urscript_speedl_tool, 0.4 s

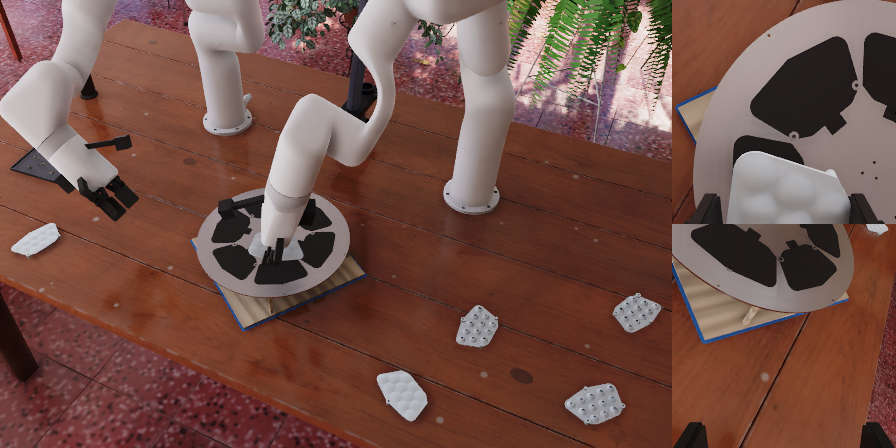R -423 875 943, 66 67 -33, 1 -45 -89, 78. L -122 873 837, -26 96 13, -6 -15 99, 66. Camera 1015, 0 70 71, 100 0 0

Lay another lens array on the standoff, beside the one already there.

speedl(in_tool([-0.194, -0.070, -0.090, 0.57, -0.55, -0.64]), a=5) # right
rq_move(30) # right
speedl(in_tool([-0.028, -0.026, 0.111, 0.33, -0.49, -0.25]), a=5) # left
rq_move(77) # left
